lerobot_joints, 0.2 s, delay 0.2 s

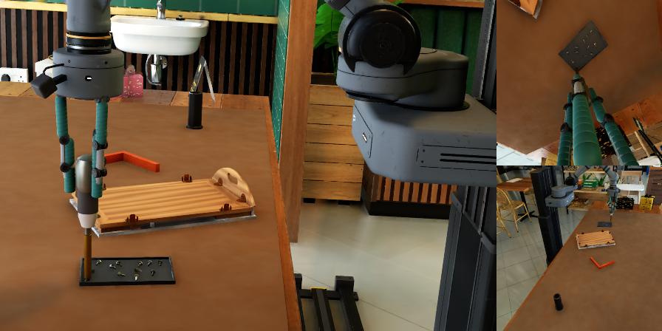R joints -52 54 41 92 -14 54 63, 567 110 162, 0 0 -100, -98 -19 0, 37. Torso joints 784. Base. Camera 337 1227 528, -1 -96 -28, -100 -1 6
{"j1.pos": -51.9, "j2.pos": 53.8, "j3.pos": 41.3, "j4.pos": 92.5, "j5.pos": -14.1, "j6.pos": 53.6, "j7.pos": 62.8, "grip.pos": 29, "t1.pos": 783.6, "forward.pos": 0.0, "left.pos": 0.0, "turn_left.pos": 0.0}

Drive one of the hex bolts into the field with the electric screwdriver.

{"j1.pos": -52.2, "j2.pos": 53.7, "j3.pos": 41.6, "j4.pos": 91.6, "j5.pos": -13.7, "j6.pos": 53.9, "j7.pos": 66.4, "grip.pos": 15, "t1.pos": 783.6, "forward.pos": 0.0, "left.pos": 0.0, "turn_left.pos": 0.0}
